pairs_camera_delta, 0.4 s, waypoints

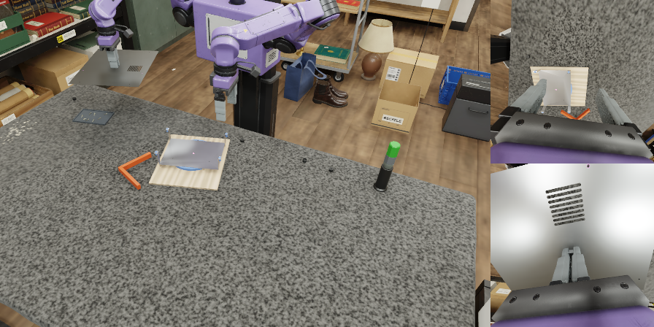R -515 -393 1479, -1 76 65, -6 65 -76, 8. L -58 -174 1174, -1 76 65, -29 62 -73, 94. Base. Camera 919, 1 -76 -65

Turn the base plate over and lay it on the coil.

R: position x=+96 y=+88 z=-109 rotation rx=-0.1 ry=+2.3 rz=+2.2 grip=-8 | L: position x=+1 y=+0 z=+0 | base forward=+0 left=+0 turn_left=+0.0
